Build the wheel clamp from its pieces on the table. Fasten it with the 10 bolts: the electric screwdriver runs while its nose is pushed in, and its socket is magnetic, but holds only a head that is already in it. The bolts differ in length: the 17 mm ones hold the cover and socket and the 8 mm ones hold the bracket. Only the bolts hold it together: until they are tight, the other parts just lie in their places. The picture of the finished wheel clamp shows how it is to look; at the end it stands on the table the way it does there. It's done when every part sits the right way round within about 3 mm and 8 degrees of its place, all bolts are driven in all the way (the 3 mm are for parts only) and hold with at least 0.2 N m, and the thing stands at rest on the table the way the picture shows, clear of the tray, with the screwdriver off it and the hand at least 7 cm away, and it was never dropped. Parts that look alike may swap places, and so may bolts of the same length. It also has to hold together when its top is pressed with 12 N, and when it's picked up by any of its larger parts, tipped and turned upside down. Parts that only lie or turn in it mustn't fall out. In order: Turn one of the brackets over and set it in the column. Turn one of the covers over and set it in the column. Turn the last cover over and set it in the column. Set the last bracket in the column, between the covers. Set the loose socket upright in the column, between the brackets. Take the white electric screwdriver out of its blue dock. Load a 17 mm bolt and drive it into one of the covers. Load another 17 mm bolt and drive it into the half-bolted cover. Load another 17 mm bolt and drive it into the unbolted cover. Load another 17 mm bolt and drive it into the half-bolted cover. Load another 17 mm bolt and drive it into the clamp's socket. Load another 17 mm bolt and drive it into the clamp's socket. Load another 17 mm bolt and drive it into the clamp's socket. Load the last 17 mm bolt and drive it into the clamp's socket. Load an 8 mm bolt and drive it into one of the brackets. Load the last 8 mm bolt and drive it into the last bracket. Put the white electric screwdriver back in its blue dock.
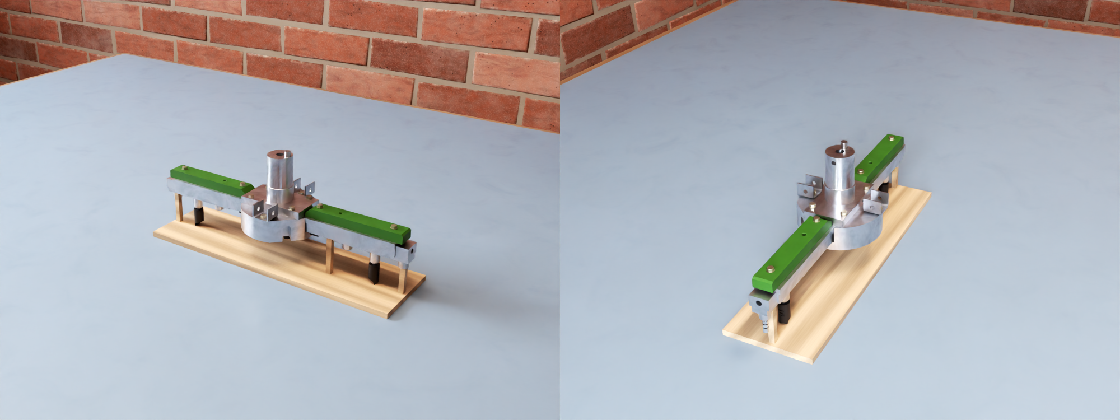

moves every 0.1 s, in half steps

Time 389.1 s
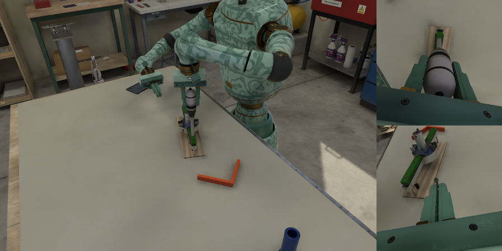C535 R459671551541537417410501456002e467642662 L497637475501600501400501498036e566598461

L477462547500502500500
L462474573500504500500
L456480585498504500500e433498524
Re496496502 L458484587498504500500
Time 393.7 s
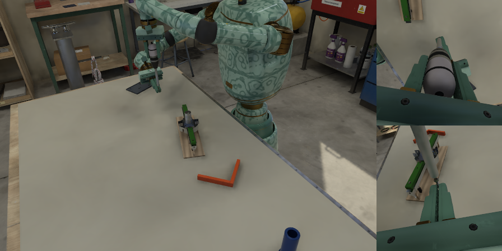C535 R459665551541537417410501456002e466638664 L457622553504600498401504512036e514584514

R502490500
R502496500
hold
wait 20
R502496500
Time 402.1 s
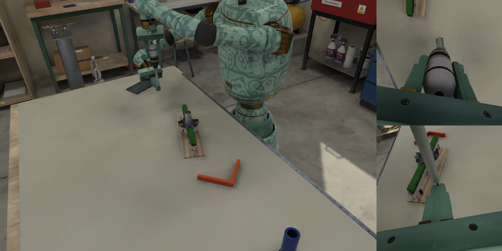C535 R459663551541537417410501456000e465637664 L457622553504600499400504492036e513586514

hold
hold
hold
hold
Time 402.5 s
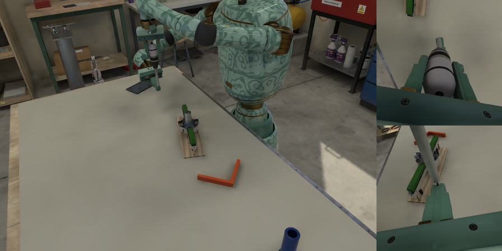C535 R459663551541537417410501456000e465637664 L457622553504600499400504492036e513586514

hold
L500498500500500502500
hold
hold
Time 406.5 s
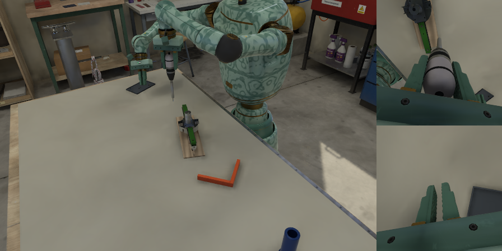C535 R431682604499588453407517534010e470618689 L478625525500600500404501529036e532590481

R451528591534544509500 L558526430502528500500
R458532581528540509500 L541536451500520498500
R466536563522532507500 L523546477500510498500
R479538537514518504500 L508546492
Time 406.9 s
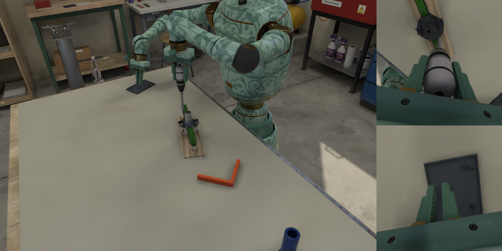C535 R421689622483595474421503562010e472617691 L487634515501600501410500543036e543596471

R492534512 L502538496
R500522502 L502520498
L502506500
hold
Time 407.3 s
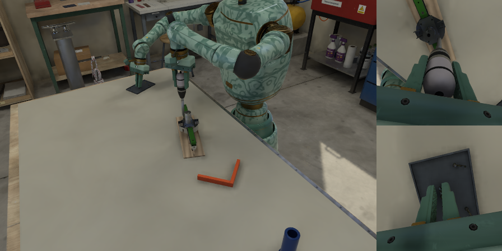C535 R420694623482596477423501564010e471619690 L487639514501600501410501543036e544599471

hold
hold
hold
hold
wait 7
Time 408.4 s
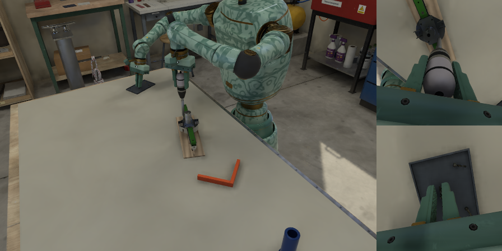C535 R420694623482596477423501564010e471619690 L487639514501600501410501543036e544599471

hold
hold
hold
hold
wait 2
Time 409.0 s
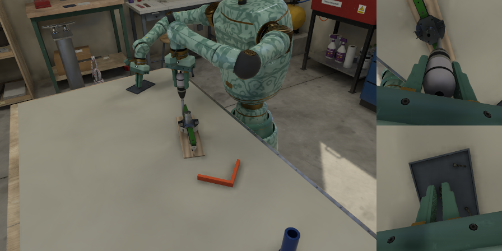C535 R420694623482596477423501564010e471619690 L487639514501600501410501543036e544599471

hold
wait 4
L502498502
L502500502
L502504500
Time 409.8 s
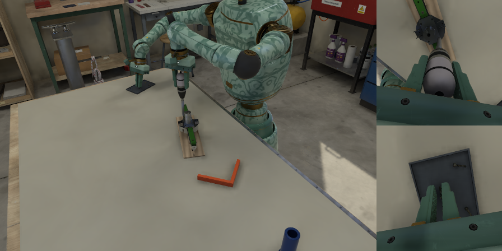C535 R420694623482596477423501564010e471619690 L487640514501600501410501543036e544599471

L502506500
hold
hold
hold
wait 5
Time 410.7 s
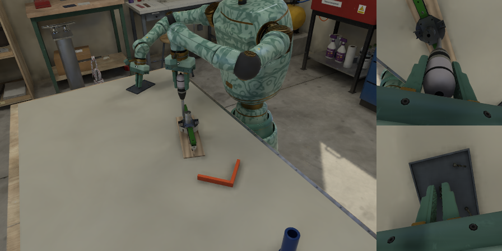C535 R420694623482596477423501564010e471619690 L487641514501600501410501543036e544600470

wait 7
L502498500
L502502500
L502506502
L502508502
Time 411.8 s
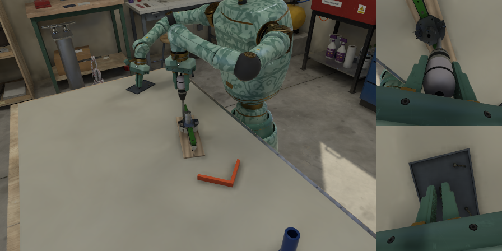C535 R420694623482596477423501564010e471619690 L487642514501600501410501543036e544601470

L502506502
L502502500
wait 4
R500498500
hold
hold
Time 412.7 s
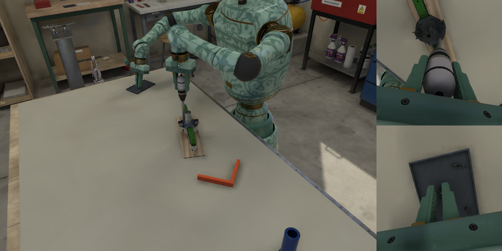C535 R420694623482596477423501564010e471619690 L488643514501600501410500543036e544601470

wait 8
L500500500
L498500498
L498500496
hold
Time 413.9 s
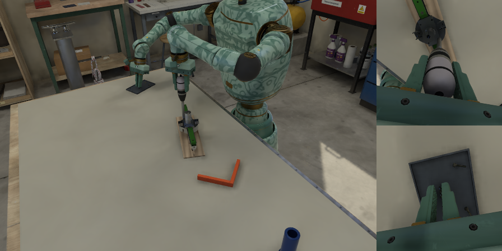C535 R420694623482596477423501564010e471619690 L487643514501600501410501543036e544601470

L502498500
L504498502
L502498502
hold
hold
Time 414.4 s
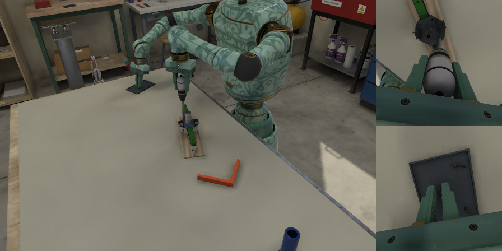C535 R420694623482596477423501564010e471619690 L487643514501600501410501543036e544601470

hold
hold
hold
hold
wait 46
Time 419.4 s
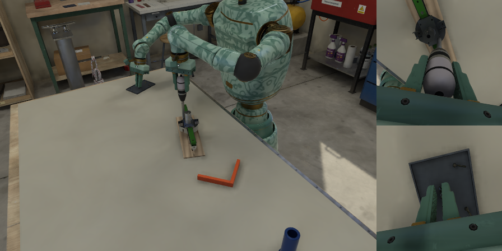C535 R420694623482596477423501564010e471619690 L487643514501600501410501543036e544601470

R502502500 L502500500
R502510500 L502504500
R500514500 L502508500
R500514500 L502512500
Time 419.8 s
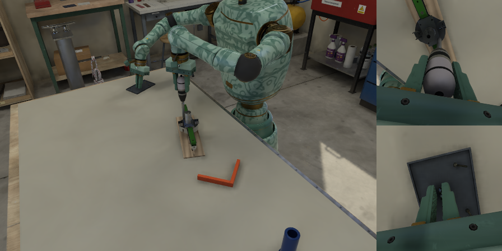C535 R420697623482596477423501564010e471620690 L488643514501600501410500543036e544602470

R500510500e498496498 L502512500
hold
hold
hold
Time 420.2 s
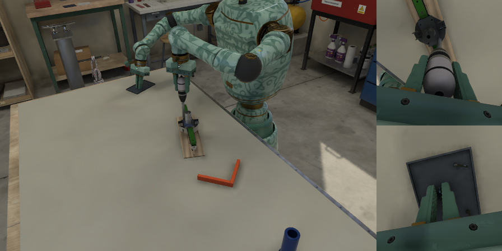C535 R420697623482596477423500564010e471619689 L488644514500600501410500543036e544602470

L500506500
hold
hold
hold
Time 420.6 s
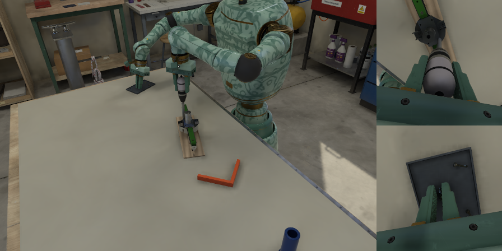C535 R420697623482596477423500564010e471619689 L488644514501600501410500543036e544602470

hold
hold
hold
hold
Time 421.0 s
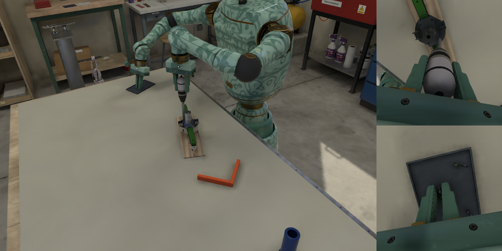C535 R420697623482596477423500564010e471619689 L488644514501600501410500543036e544602470

hold
hold
hold
hold
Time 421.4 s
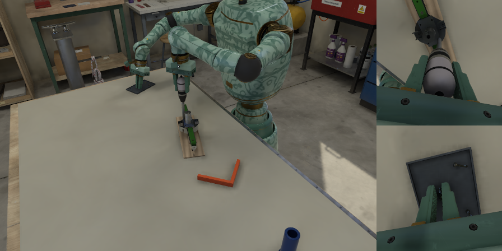C535 R420697623482596477423500564010e471619689 L488644514501600501410500543036e544602470

hold
hold
hold
hold
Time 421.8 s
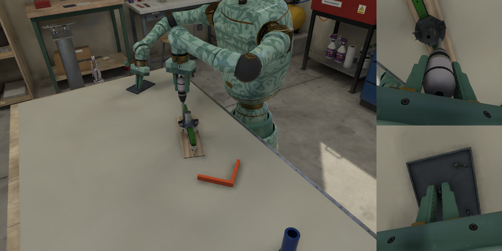C535 R420697623482596477423500564010e471619689 L488644514501600501410500543036e544602470

hold
hold
hold
hold
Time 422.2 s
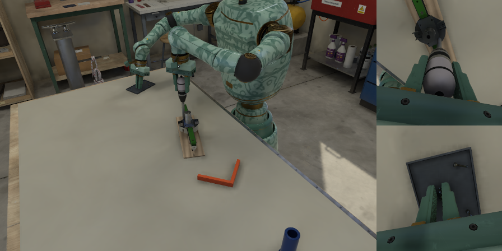C535 R420697623482596477423500564010e471619689 L488644514501600501410500543036e544602470

hold
hold
hold
hold
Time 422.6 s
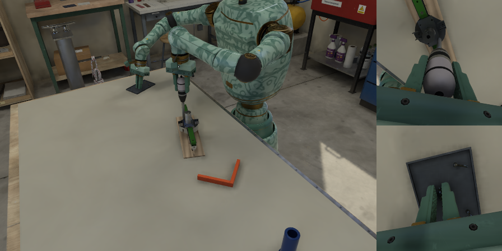C535 R420697623482596477423500564010e471619689 L488644514501600501410500543036e544602470

R500504500500500500497
hold
hold
hold
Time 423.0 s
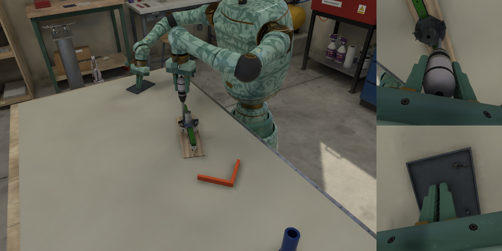C535 R420697623482596477423500563004e471619689 L488644514501600501410500543036e544602470

hold
hold
R500502500500500500495
L500506500
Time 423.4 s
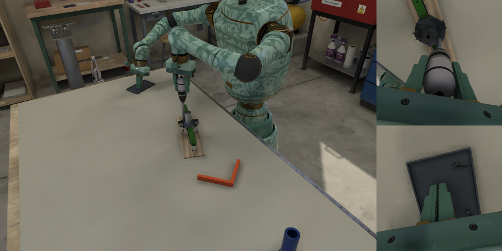C535 R420697623482596477423500563002e471619689 L488644514501600501410500543036e544602470

hold
hold
hold
hold
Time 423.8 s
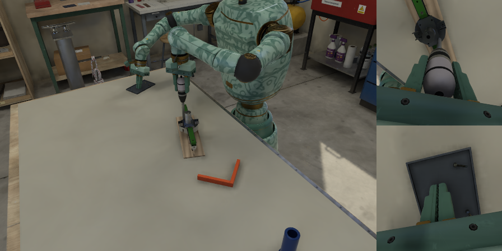C535 R420697623482596477423500563002e471619689 L488644514501600501410500543036e544602470

hold
hold
hold
hold
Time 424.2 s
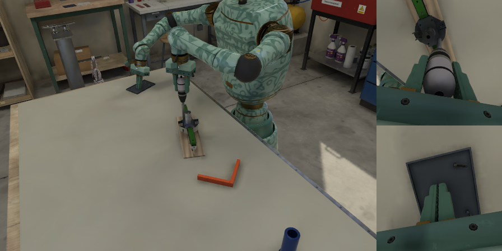C535 R420697623482596477423500563002e471619689 L488644514501600501410500543036e544602470

hold
hold
hold
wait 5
R502494500 L502506500
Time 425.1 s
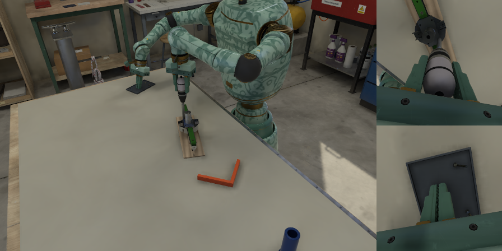C535 R420697623482596477423500563002e471619689 L488644514501600501410500543036e544602470

R502472500 L502508500
R508454484492502494500 L502508500
R523452457477504481500 L502508500
R538460431463508469500
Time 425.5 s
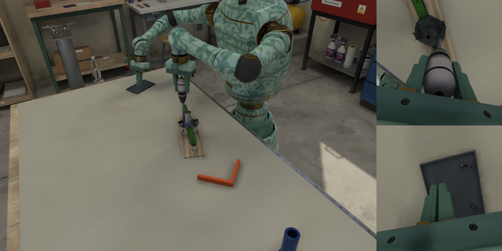C535 R423689619487595470424510564002e471617691 L488645514500600501410500543036e544603470

R546468417455512461500
R551476411455516455500
R549478411461522451500
R546476413467528447500
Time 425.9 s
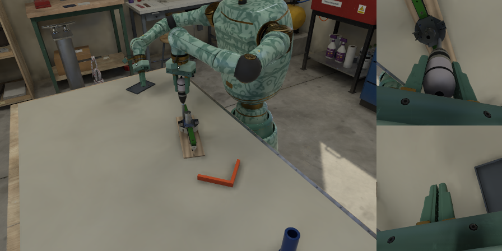C535 R433683600510581443443552563002e470622687 L488645514501600501410500543036e544603470

R544476421476530443500
R542476427482530443500
R540478431488532444500 L502508500
R538482433494532442500
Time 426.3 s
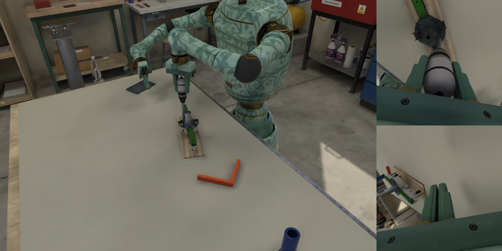C535 R443677583525564428486577563002e468628681 L488645514501600501410500543036e544603470

R536482437500532440500
R532484441504530442500
R530484445506530442500e489510472
R530484447510530442500
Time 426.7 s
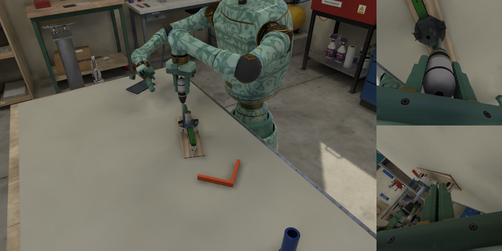C535 R450673569534552421535571562002e467632675 L488645514501600501410500543036e544603470

R529484449514528442500 L500506500
R527484451516526442500
R523488453518528442500
R523488455520528443500 L502508500
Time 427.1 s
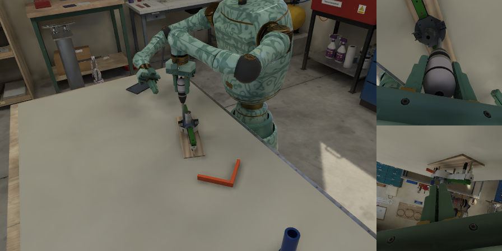C535 R455670558538545419573539556002e465633668 L487645514501600501410501543036e544603470

R523488459520526445500
R519490467517522452500
R515492474513516464500
R511494482507510478500 L502506500500502500500
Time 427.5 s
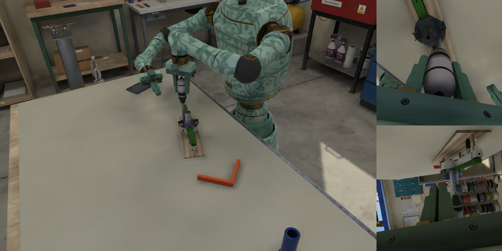C535 R458668550540542418589504546002e463634664 L488645514501600501410500543036e544603470

R504498492502504490500 L500508500
hold
hold
hold
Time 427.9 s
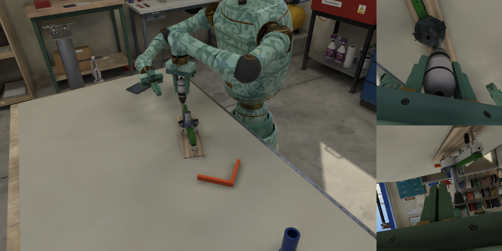C535 R459667549540541418590499544002e463634663 L487645514501600501410501543036e544603470

hold
hold
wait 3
L502506500500498500500
L502500500500496500500
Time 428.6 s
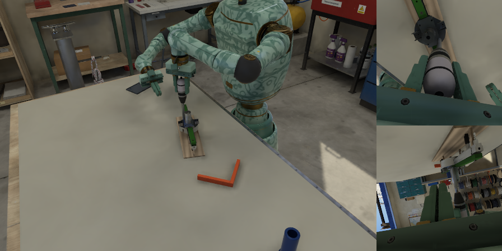C535 R459667549540541418590500544002e463634663 L487645514501600501409500542036e544603470

L504490500500494500500
L504478500500492500500
L504470500
L502476502
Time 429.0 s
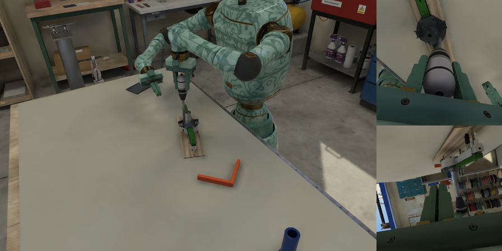C535 R459667549540541418590500544002e463634663 L488641514501600501408500539036e544601470

L502490502
hold
hold
hold
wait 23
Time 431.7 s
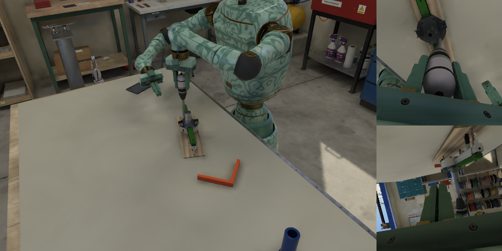C535 R459667549540541418590500544002e463634663 L488641514501600501408500539036e544600470

L500486502
L500464500
L500446502
L498434506
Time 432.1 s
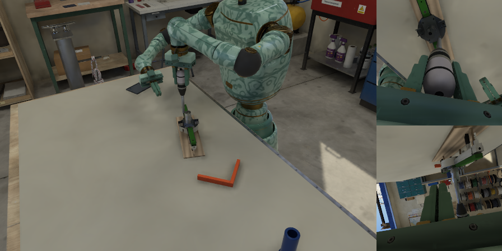C535 R459667549540541418590500544002e463634663 L488634514501600501408501539036e544596471

L485438522500498500500
L465452547500494500500
L448470567500492500500
L442482576500492500500e430494564
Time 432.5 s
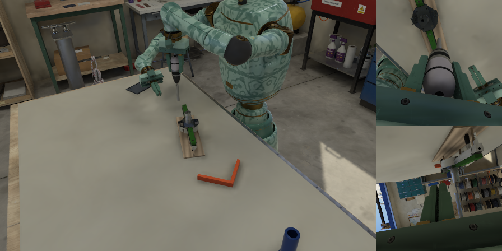C535 R459668549540541418590499544002e463634663 L481624523502600501406501535036e535589479

L440488580500494502500
R502498500 L438492580500494502500
L440490580500492502500
L442492576500492502500
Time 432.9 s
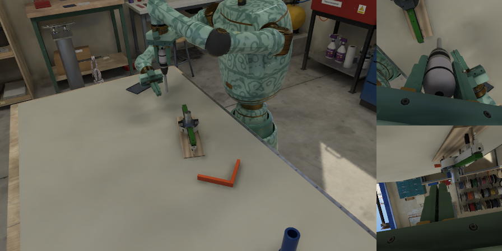C535 R459667549540541418590500544002e463634663 L467623540502600501405501530036e521587496

L448492565500494502500
L463494547500496502500
L479496527
L492496512
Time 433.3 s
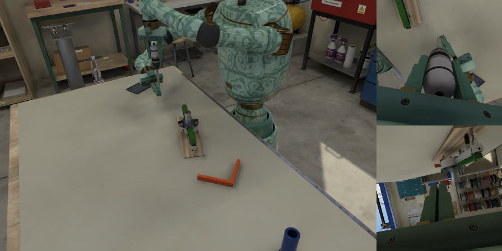C535 R459667549540541418590500544002e463634663 L459622551501600501404501527036e515585509

hold
hold
hold
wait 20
R502496500
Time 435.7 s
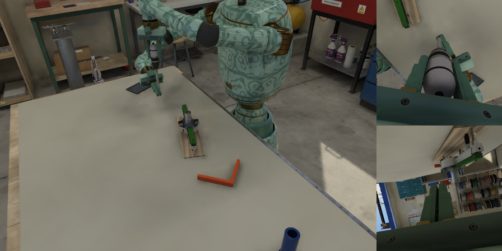C535 R459667549540541418590499544002e463634663 L458622552501600501404501527036e515585510

R500484500
R498470502
R500466502
R502472500
